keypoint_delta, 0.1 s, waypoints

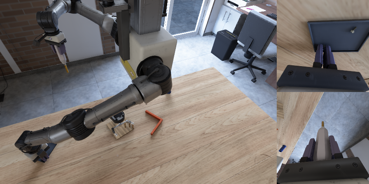R -428 531 798, 0 100 0, -93 0 37, 34. L -496 922 356, 12 99 -7, 50 0 87, 6. Base. Camera 1701, 1 73 68, 100 -2 0

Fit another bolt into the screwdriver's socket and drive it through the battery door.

R500499500468499513531499488 L497498506499500493503500501
